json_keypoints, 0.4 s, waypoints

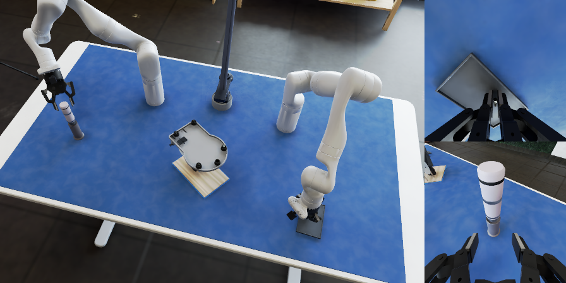R 313 -647 147, 59 49 -64, 64 -77 0, 58. L 509 460 29, -10 10 -99, -72 -70 0, 7. Camera 1166 220 1309, -57 -13 -81, -24 97 2
{"right": {"points": [242.4, -706.0, 224.0, 287.9, -617.0, 146.9, 338.3, -677.1, 147.1]}, "left": {"points": [520.0, 447.7, 148.3, 498.7, 450.3, 29.4, 518.3, 469.3, 29.4]}}

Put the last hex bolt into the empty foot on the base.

{"right": {"points": [242.4, -706.1, 223.8, 287.9, -617.0, 146.9, 338.4, -677.1, 147.1]}, "left": {"points": [520.0, 448.8, 147.3, 496.9, 449.5, 28.4, 520.1, 472.1, 28.4]}}
